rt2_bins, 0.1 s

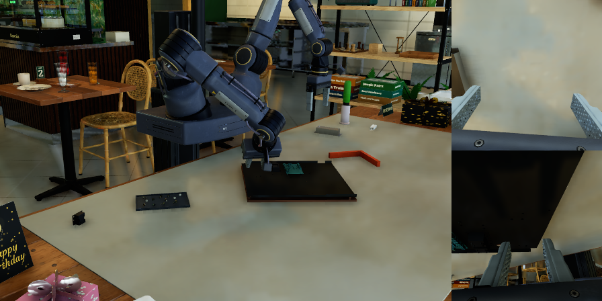R 393 -174 61, -54 43 -72, -61 -79 -1, 38. L 301 331 153, 0 0 -100, 1 -100 0, 110. Base. Camera 1260 -1289 546, -63 71 -30, 75 67 1

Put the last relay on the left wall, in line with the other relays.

0 124 110 128 129 128 136 167 128 128 128 128 128 128 0 128 128 128
